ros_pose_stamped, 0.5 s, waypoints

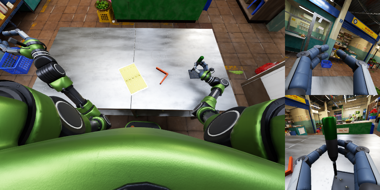R 650 -422 905, 94 33 0, 33 -94 -1, 23, tips 0 -21 145, 12 19 146, -12 19 146. L 434 610 1267, 24 95 22, 92 -29 28, 19, tips 0 19 145, 12 -18 146, -12 -17 146. Base. Camera 89 3 1577, 36 2 -93, 6 -100 0
right_pose: {position: {x: 0.6497, y: -0.4221, z: 0.9046}, orientation: {x: -0.697, y: -0.115, z: -0.697, w: 0.123}}
right_gripper: {position: 0.0229}
right_thumb: {thumb_x: 0.0000, thumb_y: -0.0208, thumb_z: 0.1447}
right_index: {index_x: 0.0115, index_y: 0.0191, index_z: 0.1459}
right_middle: {middle_x: -0.0115, middle_y: 0.0194, middle_z: 0.1459}
left_pose: {position: {x: 0.4339, y: 0.6104, z: 1.2666}, orientation: {x: -0.434, y: -0.451, z: -0.678, w: 0.387}}
left_gripper: {position: 0.0189}
left_thumb: {thumb_x: 0.0000, thumb_y: 0.0186, thumb_z: 0.1451}
left_index: {index_x: 0.0115, index_y: -0.0177, index_z: 0.1464}
left_middle: {middle_x: -0.0115, middle_y: -0.0171, middle_z: 0.1463}
base: {forward: 0.0000, left: 0.0000, turn_left: 0.000}

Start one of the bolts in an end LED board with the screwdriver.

right_pose: {position: {x: 0.6435, y: -0.4024, z: 0.9196}, orientation: {x: -0.685, y: -0.192, z: -0.699, w: 0.073}}
right_gripper: {position: 0.0079}
right_thumb: {thumb_x: 0.0000, thumb_y: -0.0010, thumb_z: 0.1367}
right_index: {index_x: 0.0115, index_y: 0.0030, index_z: 0.1398}
right_middle: {middle_x: -0.0115, middle_y: 0.0021, middle_z: 0.1392}
left_pose: {position: {x: 0.4340, y: 0.6108, z: 1.2664}, orientation: {x: -0.434, y: -0.451, z: -0.677, w: 0.387}}
left_gripper: {position: 0.0192}
left_thumb: {thumb_x: 0.0000, thumb_y: 0.0187, thumb_z: 0.1450}
left_index: {index_x: 0.0115, index_y: -0.0184, index_z: 0.1464}
left_middle: {middle_x: -0.0115, middle_y: -0.0168, middle_z: 0.1464}
base: {forward: 0.0001, left: 0.0003, turn_left: 0.000}
